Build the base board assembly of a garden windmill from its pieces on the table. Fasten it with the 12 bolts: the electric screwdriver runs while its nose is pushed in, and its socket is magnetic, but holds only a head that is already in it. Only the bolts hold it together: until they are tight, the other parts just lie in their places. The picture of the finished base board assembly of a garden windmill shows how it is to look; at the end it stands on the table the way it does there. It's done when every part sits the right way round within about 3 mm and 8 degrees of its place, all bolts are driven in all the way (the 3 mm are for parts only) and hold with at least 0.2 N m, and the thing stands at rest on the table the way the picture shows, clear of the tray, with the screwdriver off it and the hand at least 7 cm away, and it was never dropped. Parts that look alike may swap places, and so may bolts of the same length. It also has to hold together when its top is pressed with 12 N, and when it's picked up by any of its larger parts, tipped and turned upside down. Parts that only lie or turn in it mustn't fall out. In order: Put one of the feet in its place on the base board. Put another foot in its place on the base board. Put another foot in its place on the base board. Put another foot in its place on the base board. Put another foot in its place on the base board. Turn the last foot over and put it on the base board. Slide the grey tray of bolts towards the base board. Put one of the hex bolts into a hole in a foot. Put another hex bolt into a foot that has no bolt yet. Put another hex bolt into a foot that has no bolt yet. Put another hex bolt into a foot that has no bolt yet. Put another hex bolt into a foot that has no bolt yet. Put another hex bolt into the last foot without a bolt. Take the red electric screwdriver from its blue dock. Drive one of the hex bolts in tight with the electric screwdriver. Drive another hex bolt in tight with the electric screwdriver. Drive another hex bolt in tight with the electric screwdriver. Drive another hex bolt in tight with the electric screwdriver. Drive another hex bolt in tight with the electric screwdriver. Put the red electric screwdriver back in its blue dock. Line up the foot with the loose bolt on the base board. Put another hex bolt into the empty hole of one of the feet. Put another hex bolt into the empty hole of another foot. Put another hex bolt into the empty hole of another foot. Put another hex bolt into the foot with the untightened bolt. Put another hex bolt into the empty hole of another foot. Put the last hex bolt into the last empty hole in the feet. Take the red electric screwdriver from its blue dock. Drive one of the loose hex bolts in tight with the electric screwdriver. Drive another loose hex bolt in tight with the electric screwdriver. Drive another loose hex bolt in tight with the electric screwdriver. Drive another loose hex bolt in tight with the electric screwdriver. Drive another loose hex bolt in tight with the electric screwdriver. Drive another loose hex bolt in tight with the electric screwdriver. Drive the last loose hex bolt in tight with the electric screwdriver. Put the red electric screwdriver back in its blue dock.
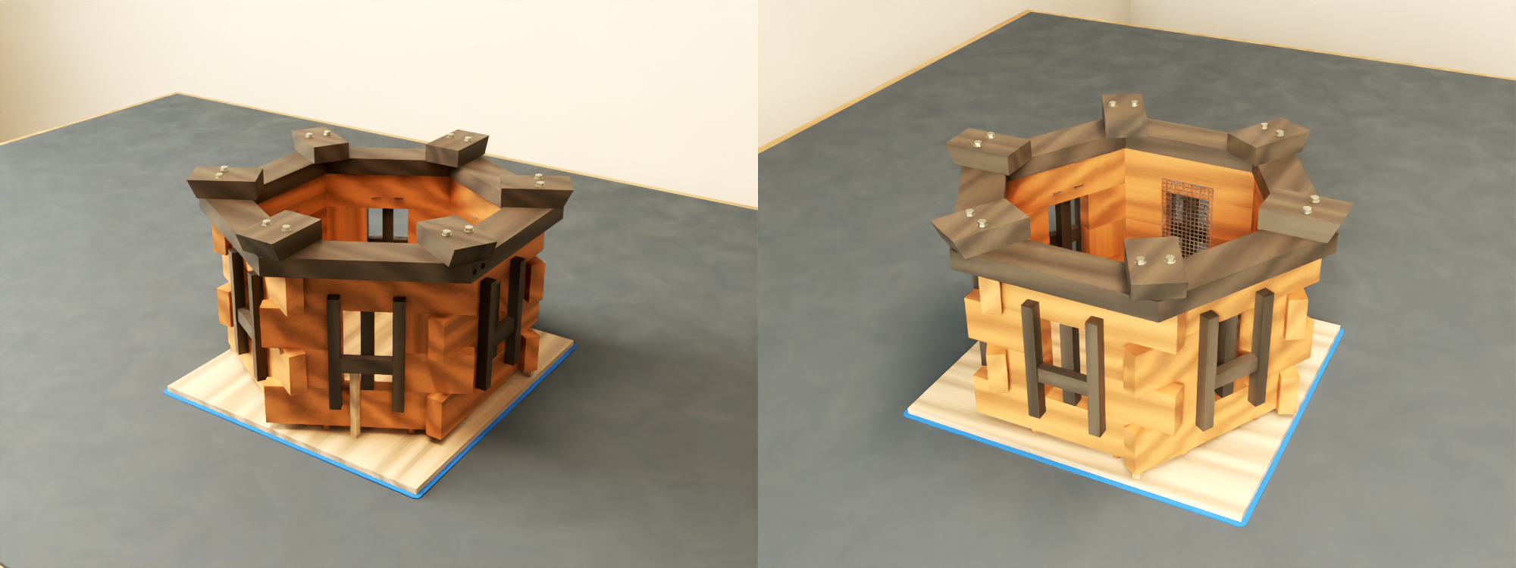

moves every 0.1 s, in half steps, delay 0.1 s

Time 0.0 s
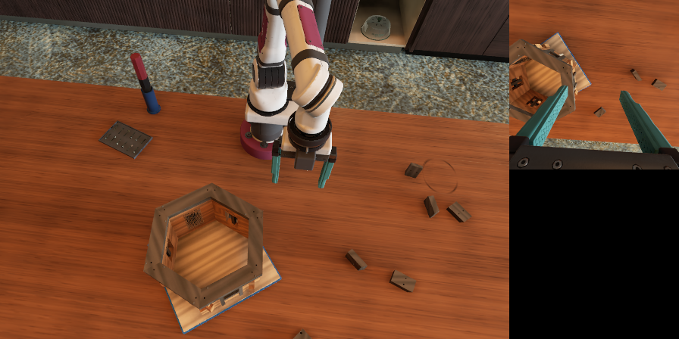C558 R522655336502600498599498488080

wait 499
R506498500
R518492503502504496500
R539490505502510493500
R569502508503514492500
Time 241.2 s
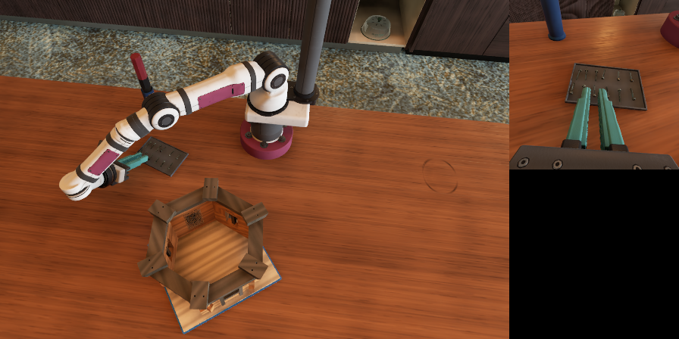C558 R415728400538559572589499453011

R512516516500494500500
R509518513
R506518510500496500500
R504518507
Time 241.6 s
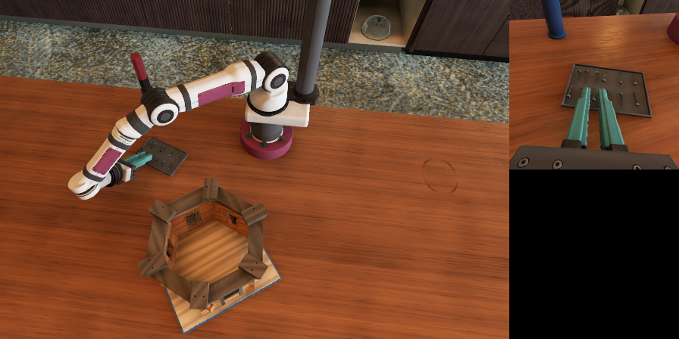C558 R417731403536559573590499457011

R503516503
R501514501
R500510500
R499506501
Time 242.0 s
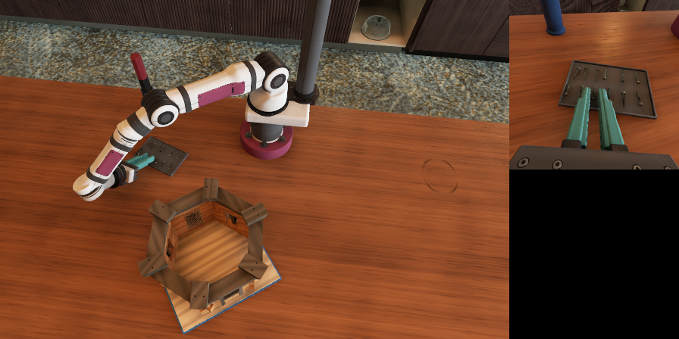C558 R417735404535558573590499457011

R500504500
R500504500
R500504500499500501489
hold
hold
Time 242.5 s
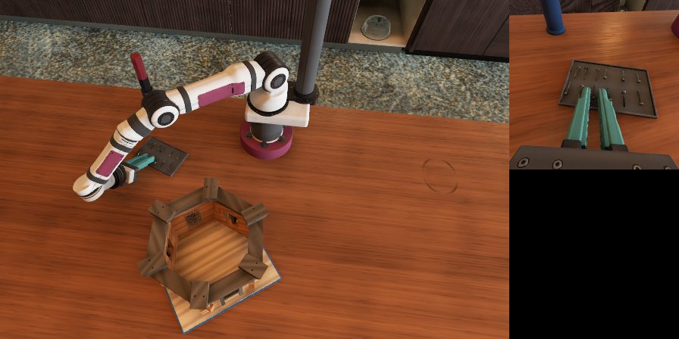C558 R417735404535559573590500457007

hold
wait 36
R499500501
R499488499496498501500
R499474490491498502500
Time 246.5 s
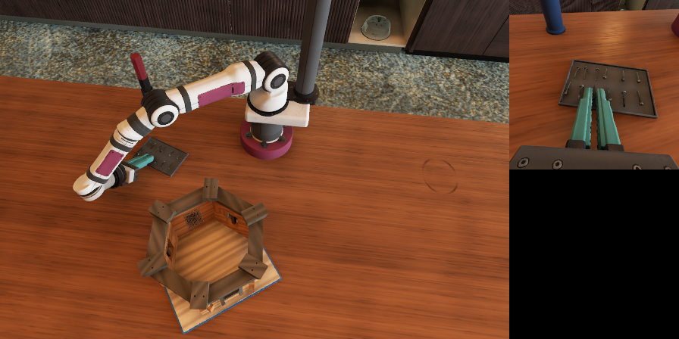C558 R417734404535559573590500457006

R502460469481498506500
R502452448471496507500
R504448429465496509500
R506446420464496508500
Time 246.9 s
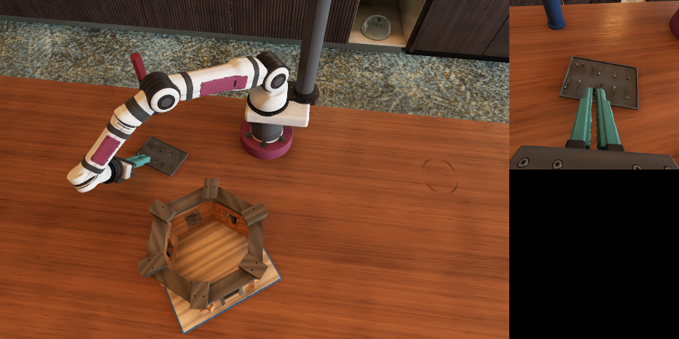C558 R417726396529571564592497460006

R511442413463496509500
R512440411463496509500
R517440410463496509500
R518440409463496509500
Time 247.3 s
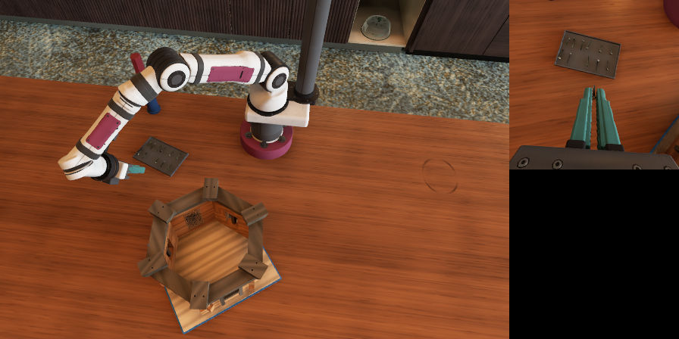C558 R420712375521589541594494465006

R518440406463496509500
R518440406461496510500
R521442406460496509500
R525442405461494508500
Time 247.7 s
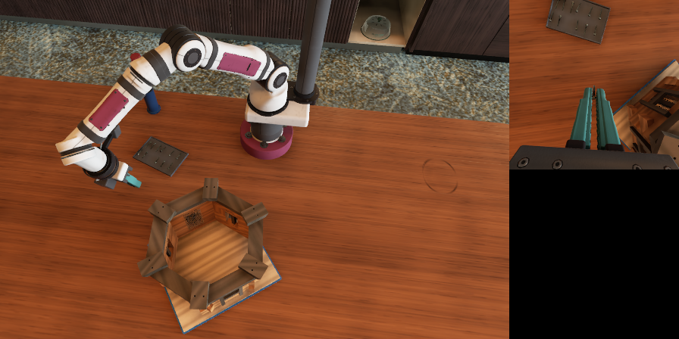C558 R424699355512598516595493470006

R527444404463494509500
R531446403461496510500
R534448403460496509500
R537452403460494509500
